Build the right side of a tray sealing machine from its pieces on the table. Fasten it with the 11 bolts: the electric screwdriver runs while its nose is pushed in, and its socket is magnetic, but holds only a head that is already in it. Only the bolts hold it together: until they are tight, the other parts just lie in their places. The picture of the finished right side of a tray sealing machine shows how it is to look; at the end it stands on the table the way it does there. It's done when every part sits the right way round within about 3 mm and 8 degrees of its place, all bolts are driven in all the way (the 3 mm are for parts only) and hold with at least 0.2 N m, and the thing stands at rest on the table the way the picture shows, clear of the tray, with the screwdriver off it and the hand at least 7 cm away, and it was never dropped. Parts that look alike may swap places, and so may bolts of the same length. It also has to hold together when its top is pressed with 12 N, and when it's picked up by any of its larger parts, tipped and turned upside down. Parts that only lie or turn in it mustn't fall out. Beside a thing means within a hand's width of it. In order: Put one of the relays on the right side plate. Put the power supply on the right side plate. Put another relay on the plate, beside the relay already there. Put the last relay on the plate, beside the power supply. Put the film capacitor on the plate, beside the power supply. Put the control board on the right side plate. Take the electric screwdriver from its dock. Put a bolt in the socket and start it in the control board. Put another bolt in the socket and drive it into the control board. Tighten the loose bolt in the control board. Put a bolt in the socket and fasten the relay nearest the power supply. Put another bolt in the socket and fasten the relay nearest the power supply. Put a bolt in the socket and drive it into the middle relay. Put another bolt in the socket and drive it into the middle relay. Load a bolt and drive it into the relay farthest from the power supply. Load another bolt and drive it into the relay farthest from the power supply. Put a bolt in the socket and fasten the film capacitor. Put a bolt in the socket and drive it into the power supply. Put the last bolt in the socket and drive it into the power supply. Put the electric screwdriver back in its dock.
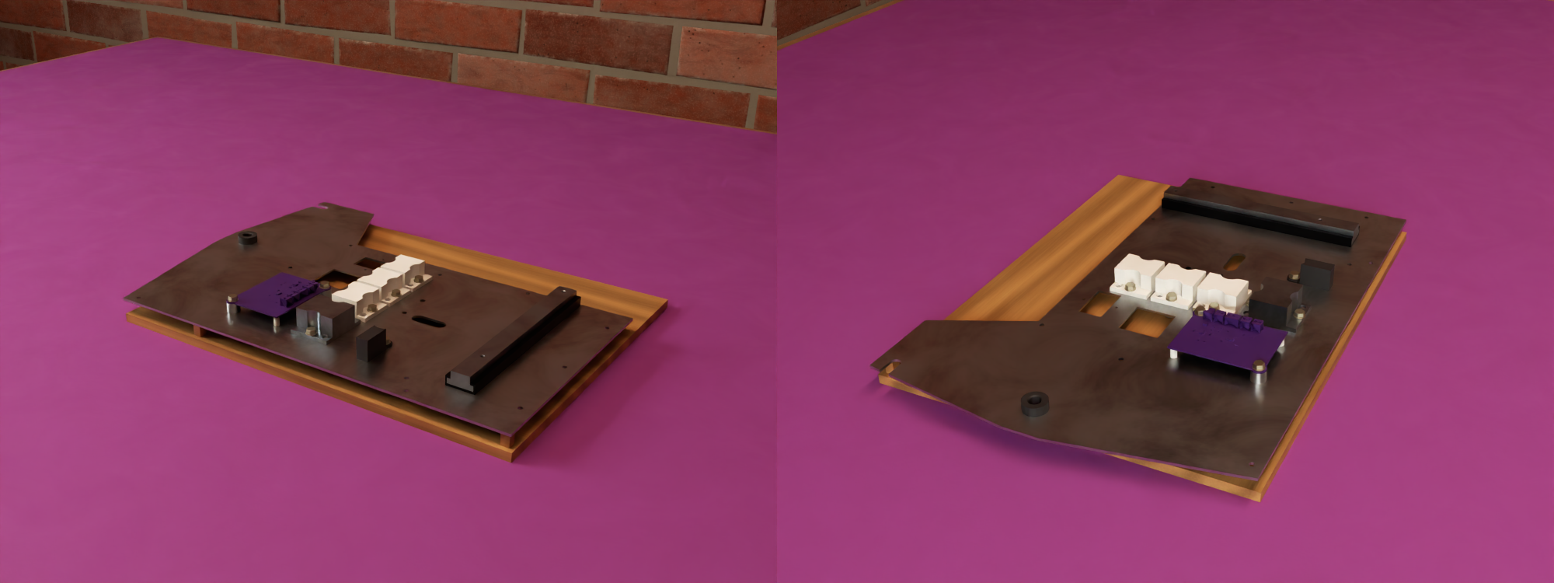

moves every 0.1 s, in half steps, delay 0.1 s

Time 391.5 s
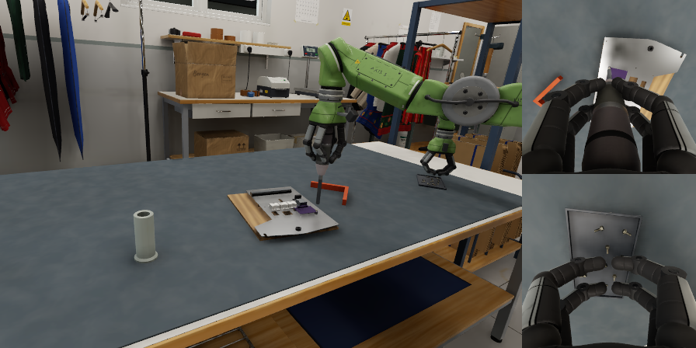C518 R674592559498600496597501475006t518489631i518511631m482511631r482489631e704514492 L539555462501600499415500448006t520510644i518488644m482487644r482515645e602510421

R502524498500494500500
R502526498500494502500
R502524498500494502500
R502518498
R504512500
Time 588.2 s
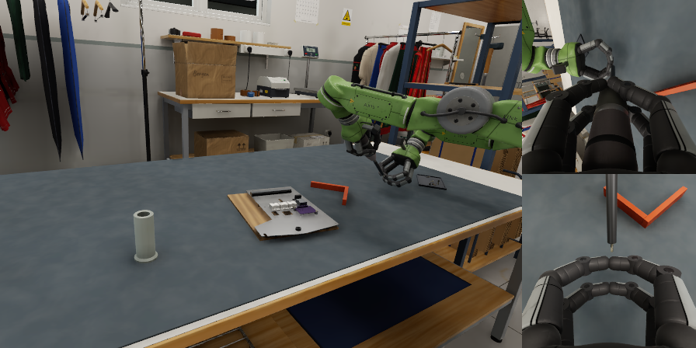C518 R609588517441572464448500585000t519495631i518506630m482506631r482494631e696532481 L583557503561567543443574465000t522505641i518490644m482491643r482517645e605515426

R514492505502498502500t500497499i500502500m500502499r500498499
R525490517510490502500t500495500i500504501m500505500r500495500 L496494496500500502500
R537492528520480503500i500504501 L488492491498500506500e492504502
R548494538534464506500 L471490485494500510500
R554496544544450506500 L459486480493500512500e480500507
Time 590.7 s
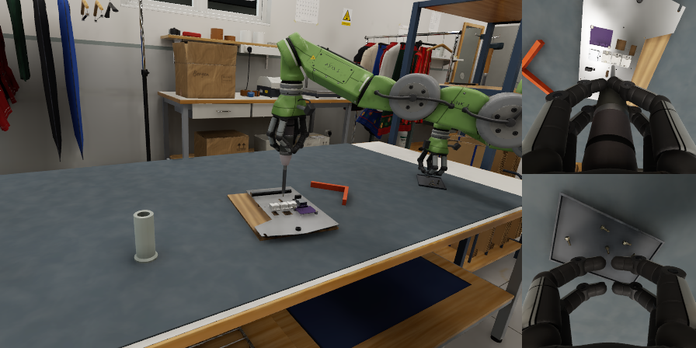C518 R666592557495600500506500400005t519489631i518511631m482511631r482489631e703542489 L516553474502600507415506448000t522505641i518490644m482491643r482517645e579511431

hold
R502498500
hold
hold
hold
hold
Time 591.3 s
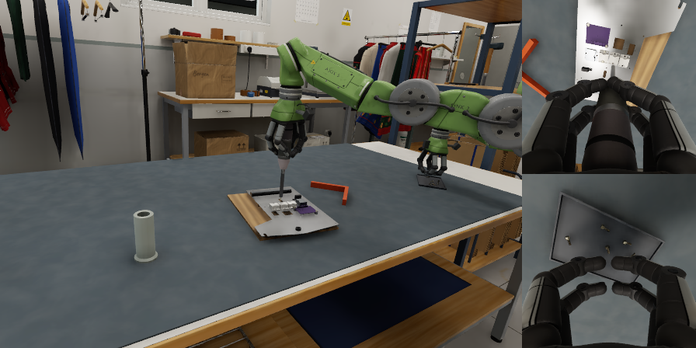C518 R666592557495600500506500400005t519489631i518511631m482511631r482489631e703542489 L515556474501600507415505448000t522505641i518490644m482491643r482517645e580513431

hold
hold
hold
hold
hold
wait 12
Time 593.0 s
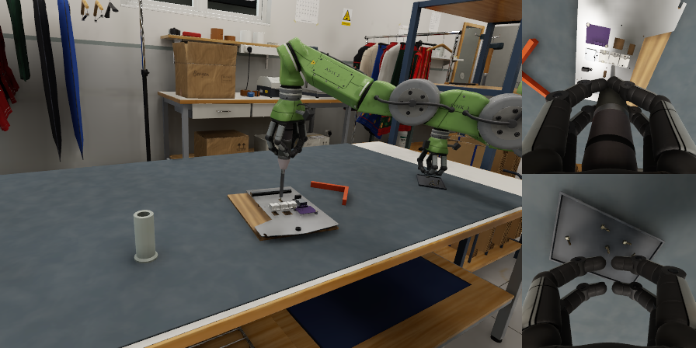C518 R666592557495600500506500400005t519489631i518511631m482511631r482489631e703542489 L515556474501600507415505448000t522505641i518490644m482491643r482517645e580513431

hold
L504496498
L504500498
L506504500
L506510500
L504510498
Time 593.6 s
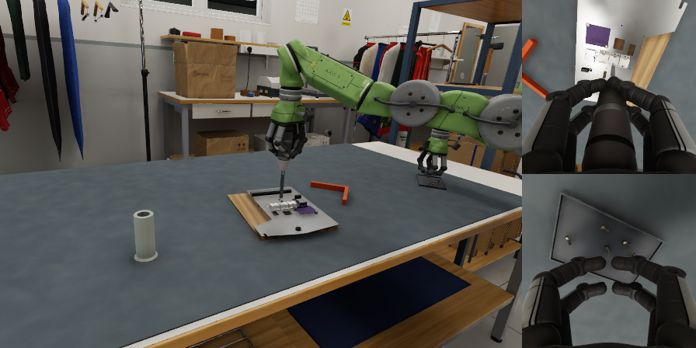C518 R666592557495600500506500400005t519489631i518511631m482511631r482489631e703542489 L515557474501600507415505448000t522505641i518490644m482491643r482517645e580514431

L504506496
L504500498
hold
hold
hold
hold
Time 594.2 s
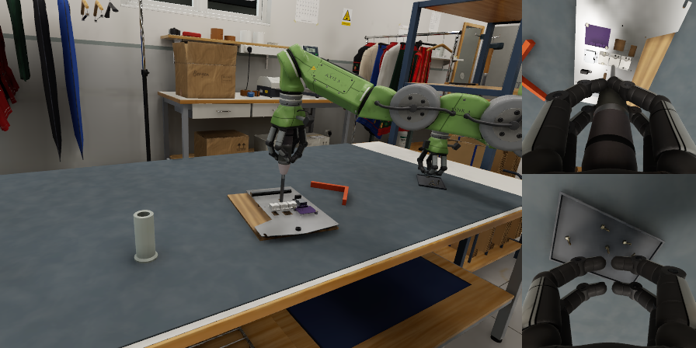C518 R666592557495600500506500400005t519489631i518511631m482511631r482489631e703542489 L515559474501600507415505448000t522505641i518490644m482491643r482517645e580515431

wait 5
L504498498
L504504498
L504508498
L502508498
L504512498
L504512498
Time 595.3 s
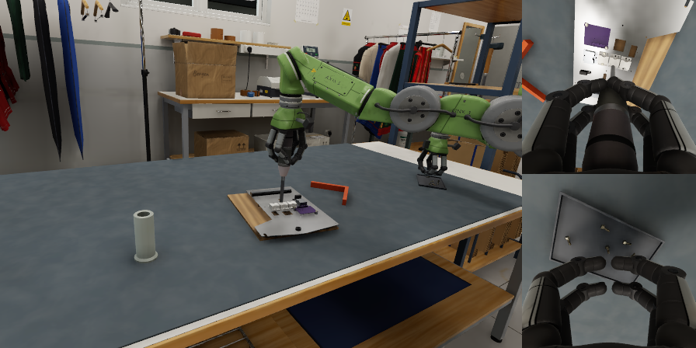C518 R666592557495600500506500400005t519489631i518511631m482511631r482489631e703542489 L515561474501600507415505448000t522505641i518490643m482491643r482517645e580516431

hold
L502510500
L502512500
hold
L504510498
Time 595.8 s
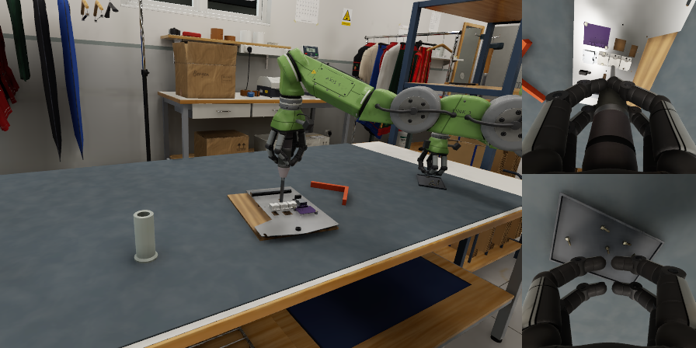C518 R666592557495600500506500400005t519489631i518511631m482511631r482489631e703542489 L515562474501600507415505448000t522505641i518490643m482491643r482517645e580517431

hold
hold
hold
hold
Le504486500
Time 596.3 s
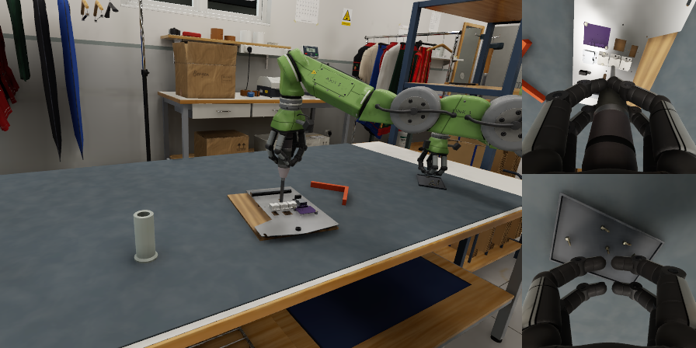C518 R666592557495600500506500400005t519489631i518511631m482511631r482489631e703542489 L515562474501600507415504448000t522505641i518490643m482491643r482517645e580517431

hold
R502500500 L504510496
R502508498
R500512500 L502510498
R500522500
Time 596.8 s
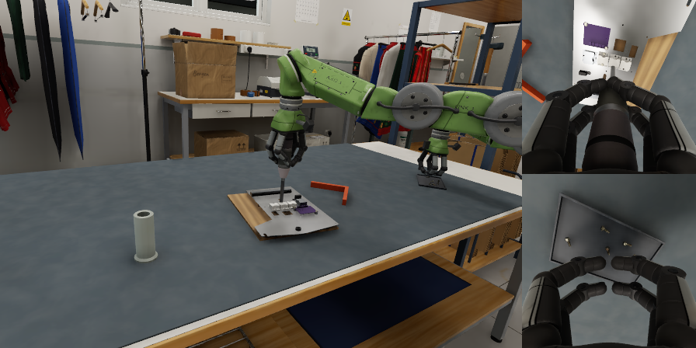C518 R666592557495600500506500400005t519489631i518511631m482511631r482489631e703540489 L516562474501600508415504448000t522505641i518490643m482491643r482517645e581515431

R500526498 L504510498
R498526498502498500500 L504512498
R500524498
R500516498
R500510498500500500500
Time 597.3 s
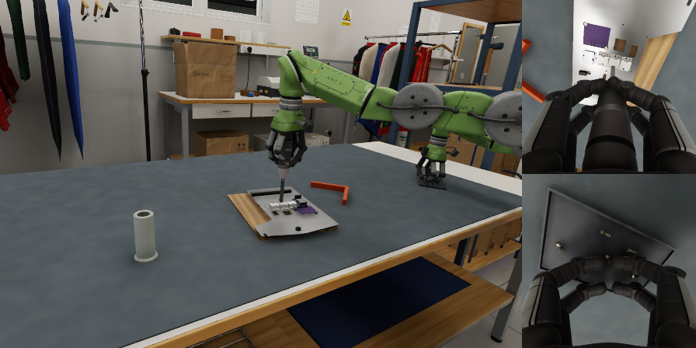C518 R666599557495600500507501400005t519489631i518511631m482511631r482489631e703543488 L516562474501600507415504448000t522505641i518490643m482491643r482517645e581515431

R500506500
hold
hold
Rt500503501i500497501m500497500r500504500
Rt500505501i500496501m500495500r500505500 L504512498
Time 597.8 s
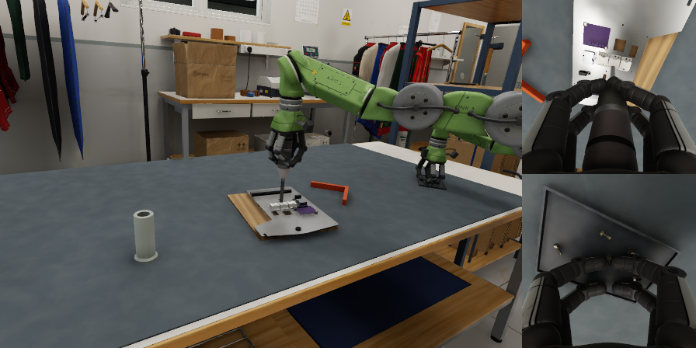C518 R666600557495600501507501400005t519490630i518510630m482511631r482489631e703543489 L516563474501600508415505448000t522505641i518490643m482491643r482517645e581515431

Ri500496501m500495500r500505500
Rt500499500i500500501m500499499r500501499
Rt500501498i500496497m500497497r500504497
Rm500496497r500505497
Rt500503499i500496498m500495498
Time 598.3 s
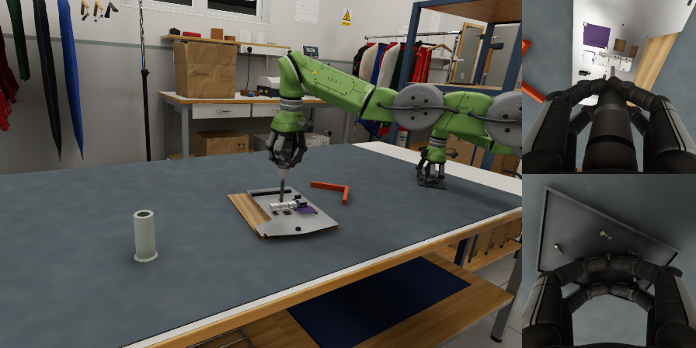C518 R666600558495600501507501400000t519493630i518507630m482507630r482493630e703543489 L516563474501600508415504448000t522505641i518490643m482491643r482517645e581515431

Ri500495498m500495497r500505497 L502512498
Rt500504499i500494498m500494497
Rt500504498i500493497r500506496
Rt500505497i500492496m500493496r500507496
Rm500492496r500508496 L504512498
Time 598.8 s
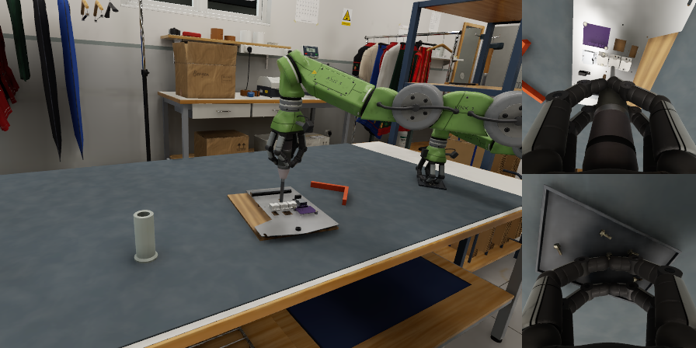C518 R666600558495600501507501400000t519494630i518507630m482506629r482494629e703543489 L515563474501600508415505448000t522505641i518490643m482491643r482517645e581515431

Rt500506497i500491495m500491495r500509495
R502500498t500506496i500490494r500510494
R502494498t500507496i500489494m500490494
R500486498i500488493m500489493r500511493 Lt496492496
R500478500m500488493r500512493 L504512498
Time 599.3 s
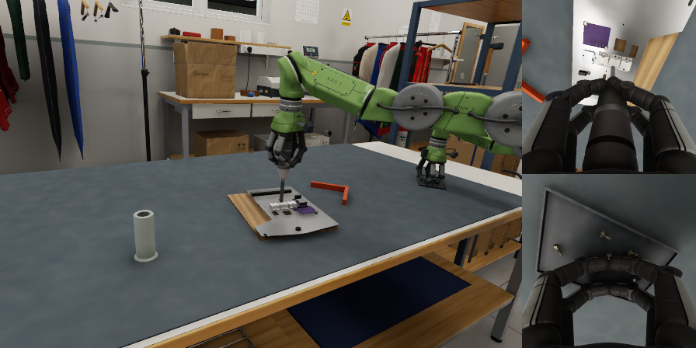C518 R666600557495600500507501400000t519494629i518507630m482506629r482494630e703543488 L515563474500600508415504448000t522504641i518490643m482491643r482517645e581515431

R500476498t500508495i500487491m500487492r500513492
R500480498
R500486498
R500492498
hold
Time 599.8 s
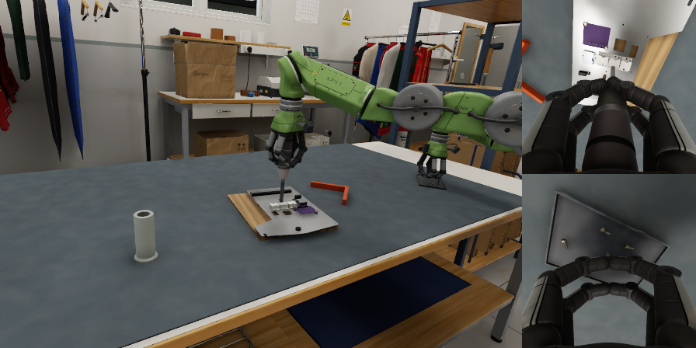C518 R666595557495600501507501400000t519494630i518507630m482506630r482495630e703541489 L516563474500600508415504448000t522504641i518490643m482491643r482517645e581515431

R500498500
hold
L502510498
hold
hold
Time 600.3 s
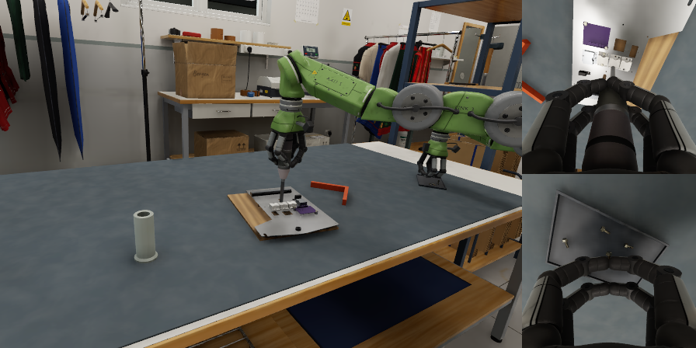C518 R666594557495600500507501400000t519494630i518507630m482506630r482495630e703541489 L515563474501600507415504448000t522504641i518490643m482491643r482517645e581515431

hold
R500494498 L504506498
R500480498e498482502 L504492498
R500464498e498462502 L504474498e500468502
R500452498e498448502 L504456498e500454502
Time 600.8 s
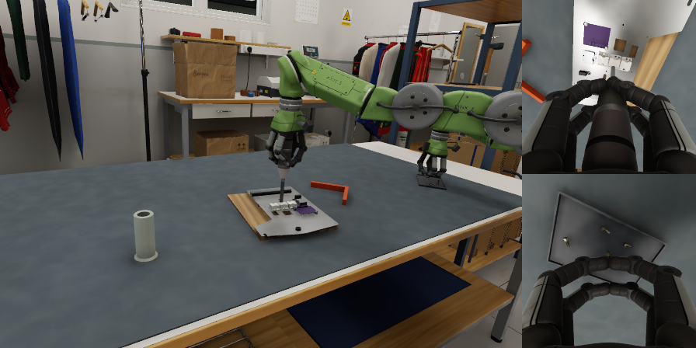C518 R666593557495600500507501400000t519494630i518507630m482506630r482495630e703540489 L516562474501600507415505448000t522504641i518490644m482491643r482517645e581514431

R504446498e498444504 L504438498e498444502
R506446498e498446504 L506440496e498444502
R504456498i500486491e498456504 L504450498
R502470500 L502466500
R502486500 L502486500
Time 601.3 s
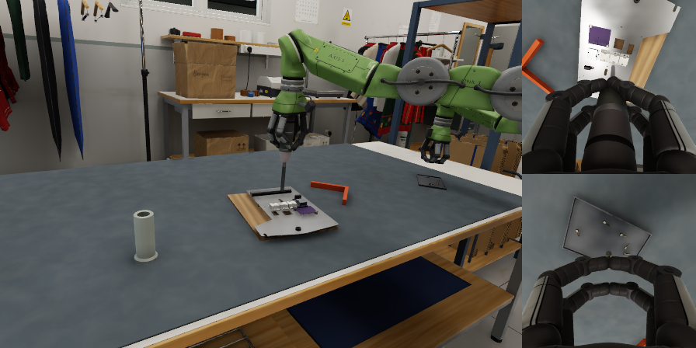C518 R666579557495600500507501400000t519494630i518507630m482506630r482495630e703526488 L516549474501600507415505448000t522504641i518490644m482491643r482517645e581501430

R502496500
hold
hold
hold
hold
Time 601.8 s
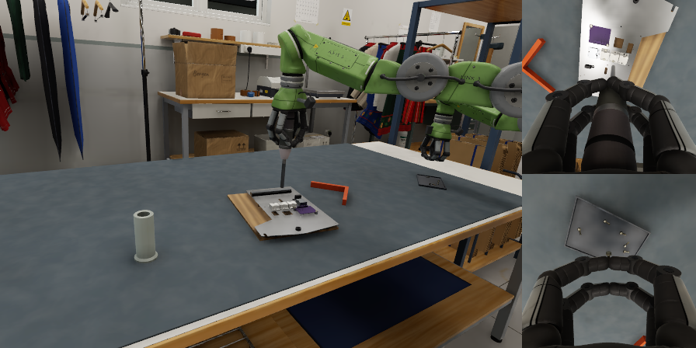C518 R666578557495600500507501400000t519494630i518507630m482506630r482495630e703525489 L515548474501600507415505448000t522504641i518490644m482491643r482517645e581500431

L504494498
hold
hold
hold
Ri500486490
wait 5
Rt499507495
hold
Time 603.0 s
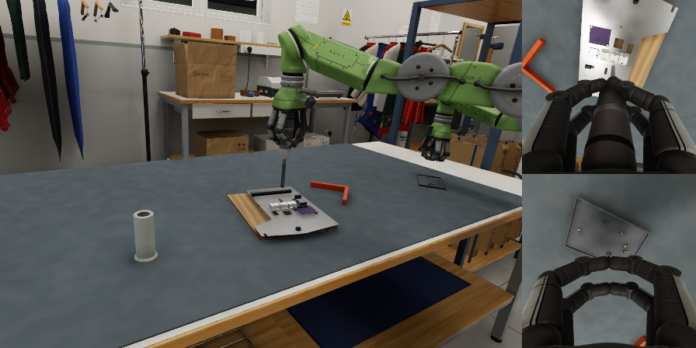C518 R666578557495600500507501400000t519494630i518507630m482506630r482495630e703525489 L515548474501600507415505448000t522504641i518490644m482491643r482517645e581500430

hold
hold
hold
hold
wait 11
Rt501507496
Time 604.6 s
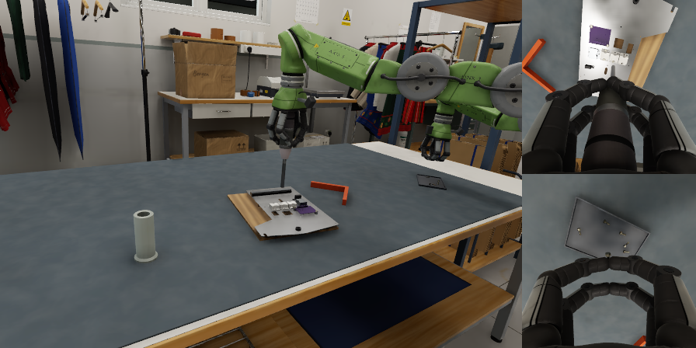C518 R666578557495600500507501400000t518494630i518507630m482506630r482495630e703525489 L515548474501600507415505448000t522504641i518490644m482491643r482517645e581500430

hold
hold
hold
hold
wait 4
R500498498500504500500 L506496500
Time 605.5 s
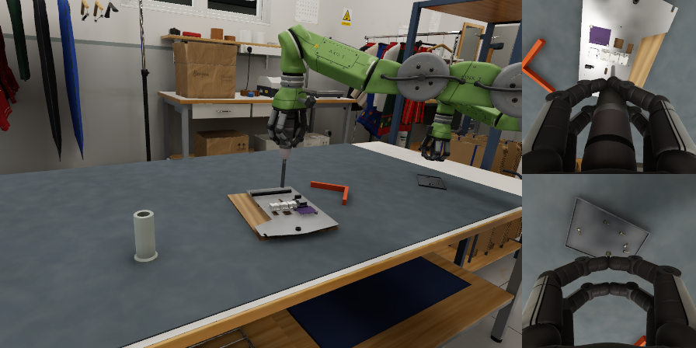C518 R666578557495600500507501400000t519494630i518507630m482506630r482495630e703525489 L515548474501600507415505448000t522504641i518490644m482491643r482517645e581500430

R496500494498512502500 L512494501500500498500
R488500491494524506500 L520494505502500496500
R473504483490542510500i499486489 L534494510506498492500
R461506478485560513500 L549496516509500486500
R453510474479574513500 L559496519511500483500
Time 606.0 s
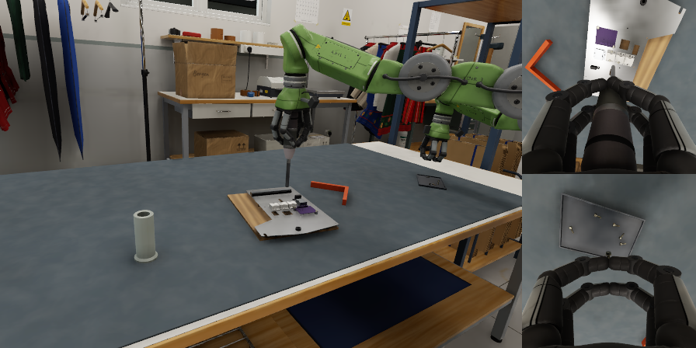C518 R662578555491600498488496401000t519494630i518507630m482506630r482495630e703524489 L519548475505599509415509448000t522504641i518490644m482491643r482517645e583500430

R449510472475582513500 L567498521513500481500
R449514470470586511500 L569498523513500479500
R453514470468584511500 L569498527511500479500
R452514466464584510500 L569498527511500477500
R454516464460582506500 L569502527513500477500
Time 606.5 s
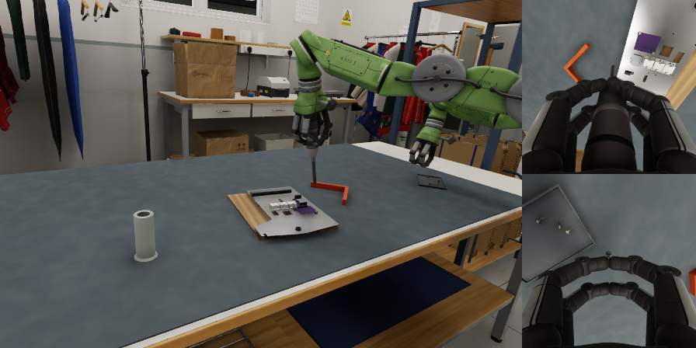C518 R647582548474596486425471440000t519494630i518507630m482506630r482495630e701521489 L537549482521596520418528450000t522504641i518490644m482491643r482517645e589500428

R454518462458580504500 L569504527513500479500
R454518458456578502500 L571506525513500479500
R452518454452576500500 L571506523513500479500
R452518452450574498500 L571508523513500479500
R452520452446572496500 L571510525511500477500
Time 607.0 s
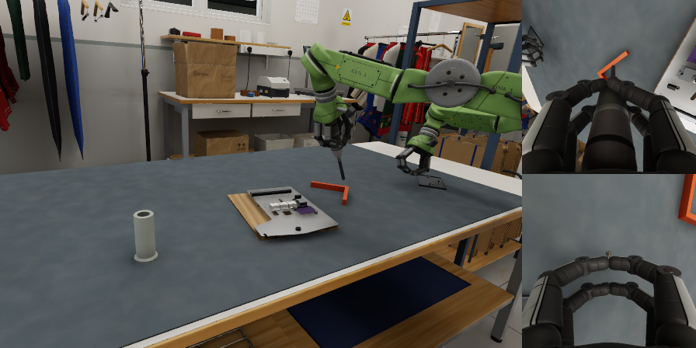C518 R633587537457587474410462521000t519494630i518507630m482506630r482495630e700520487 L556551490538587531426549454000t522504641i518490644m482491643r482517645e596503426

R452520452446570496500 L571512527511500477500
R452516454450562494500 L571510531513500479500
R456510456456550494500 L571510529513500479500e522528499
R460500464468534497500 L563510523511500481500
R467494469480520499500 L551508518507500486500
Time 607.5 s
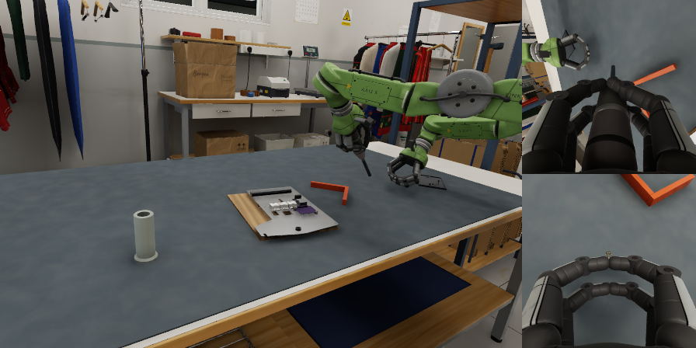C518 R619591524444575465441492580000t519494630i518507630m482506630r482495630e697521485 L575554499554574541437567461000t522504642i518490644m482491643r482517645e603508425

R471486475 L534504510506502492500
R475486479 L520502507504502494500
R479488485 L510500502
R481490489
R488490493
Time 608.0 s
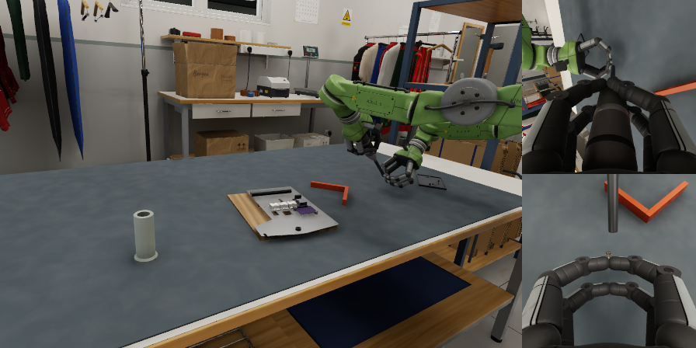C518 R611589518441572464448500586000t519494630i518507630m482506630r482495630e695520483 L583556502560567543443574464000t522504642i518490644m482491643r482517645e605511425

R496494494
hold
R502496498
hold
hold
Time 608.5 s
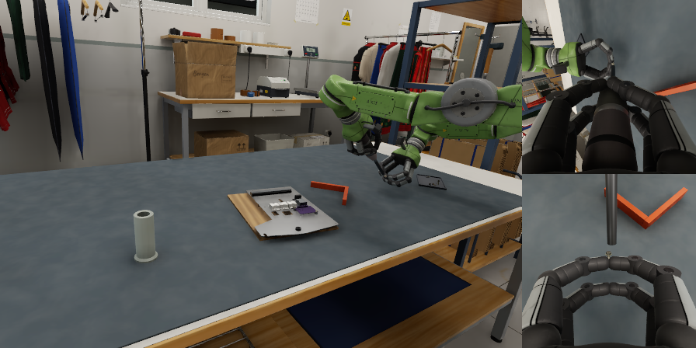C518 R609588517441572464448500585000t519494630i518507630m482506630r482495630e694520483 L583556502560567543443574464000t522504642i518490644m482491643r482517645e605511425

hold
Rt500509495i500482486m500484489r500516489
Rt500510494i500481485m500483488r500517488
hold
hold
hold
hold
hold
hold
Ri500481484
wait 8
R498496498
R494494498
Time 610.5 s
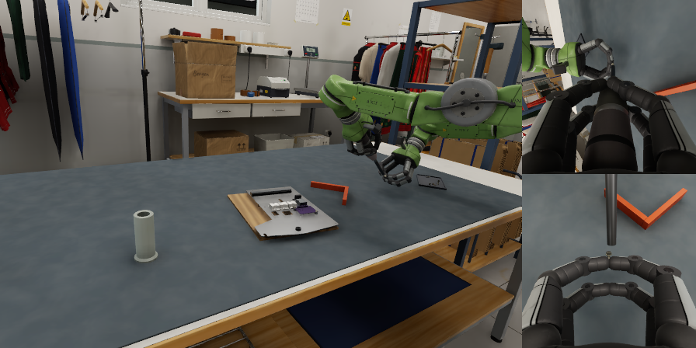C518 R609588517441572464448500585000t519494630i518507630m482505629r482495629e694520483 L583556502560567543443574464000t522504642i518490644m482491643r482517645e605511425

R492492498
R494492496
R496492496
hold
hold
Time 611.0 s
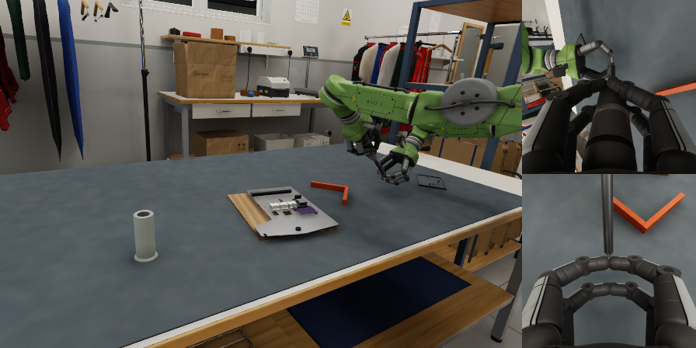C518 R607587517441572464448500585000t519494630i518507630m482505629r482495629e693519483 L583556502560567543443574464000t522504641i518490644m482491643r482517645e605511425

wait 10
R500496496
R498494496
R498492494
R496490494t499509495
L504500500
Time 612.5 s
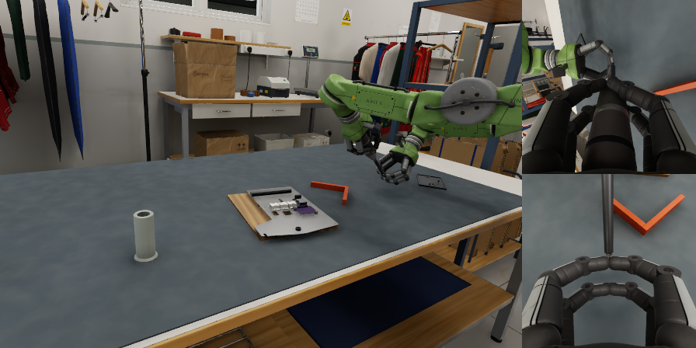C518 R606586516441572464448500585000t519494630i518507630m482505629r482495629e693519483 L583556502560567543443574464000t522504641i518490644m482491643r482517645e605511425

R498492496
R498492496
R498492496
R498492496i500480483
R496492496
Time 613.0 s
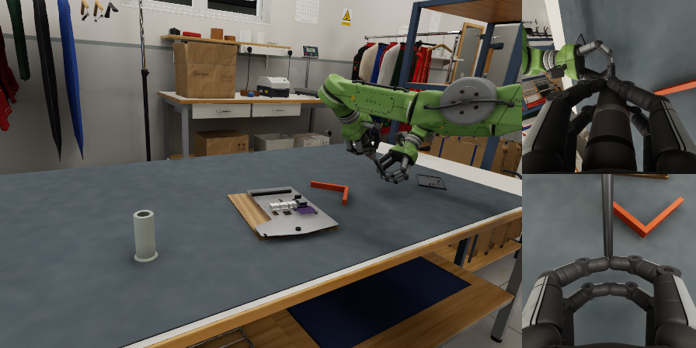C518 R606585516441572464448500585000t518494630i518507630m482505629r482495629e692518482 L582556502560567543443574464000t522504641i518490643m482491643r482517645e605511425

hold
R498492496
hold
Rt501509495i500481483m500484489
Ri500481484m500485490r500515490
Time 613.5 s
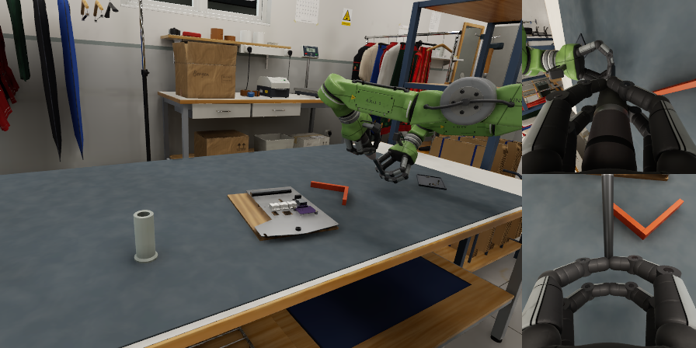C518 R605585515441572464448500585000t518494630i518507630m482505629r482495629e692518482 L582555502560567543443574464000t522504641i518490643m482491643r482517645e605510425

Rt500507496i500483485m500486491r500514491
Rt500505498i500485488m500489493r500511493
Rt500503499i500489490m500492495r500508495
Rt500501500i500492494m500495498r500504498
Ri500494495m500497498r500503498
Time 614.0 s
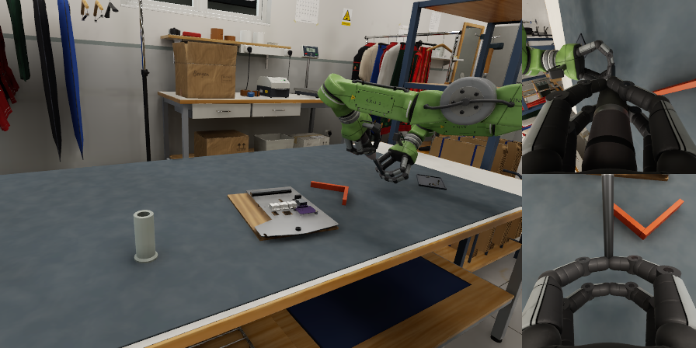C518 R605585515441572464448500585000t518494630i518506630m482506629r482495630e692518482 L582555502560567543443574464000t522504641i518490643m482491643r482517645e605510425

R500494500t500501500
R502498502t500502498m500496497r500505497
R506502502t500505496i500495498m500494497r500507497
R508504502m500493497
R510506504t500504498i500496499m500494498r500506498
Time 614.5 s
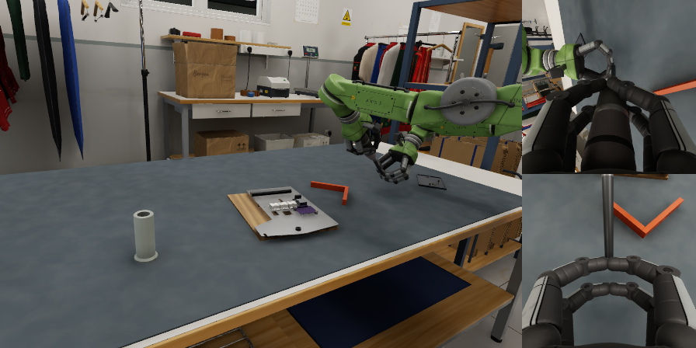C518 R606585516441572464448500585000t518494630i518505629m482506630r482495630e692518483 L583556502560568543443574464000t522504641i518490644m482491643r482517645e605511425

R512508503t500502499i500497499m500495498r500504498
R514514503t500502499r500505497
R516514501
R514508497
R510502496r500504498
